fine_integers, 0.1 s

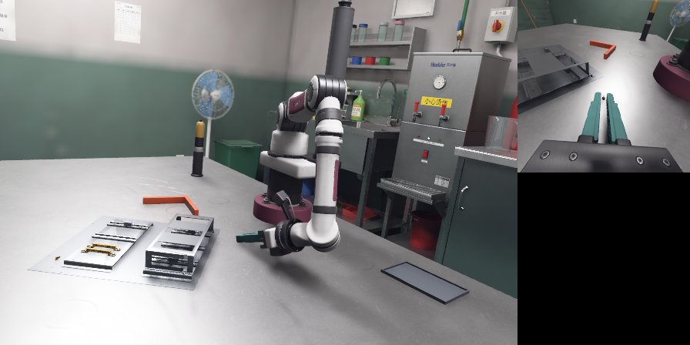R 210 126 12, 13 -92 -38, -99 -14 0, 10. Camera 711 862 376, -57 -79 -22, -82 56 10
21032,12602,1239,16112,-13979,10834,998

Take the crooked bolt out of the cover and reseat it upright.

21070,12464,1340,16111,-13972,10815,998
